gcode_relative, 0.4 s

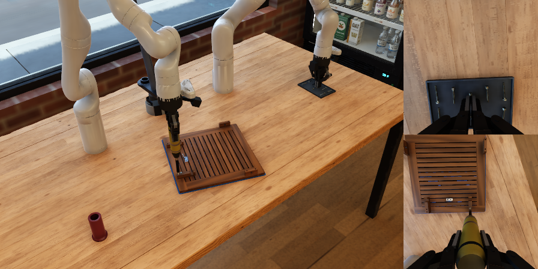R 425 -192 974, 2 0 -100, 91 -41 1, 33. L 343 659 788, 1 0 -100, 99 -12 1, 2. Camera 1337 -752 1770, -64 47 -61, 62 79 -4

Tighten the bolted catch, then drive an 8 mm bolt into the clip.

T1 G91 G1 X-0.1 Y-0.3 Z-4.5 A0.0 B0.0 C0.0 S23.0
T2 G91 G1 X-0.6 Y0.1 Z-0.5 A0.0 B0.0 C0.0 S0.0
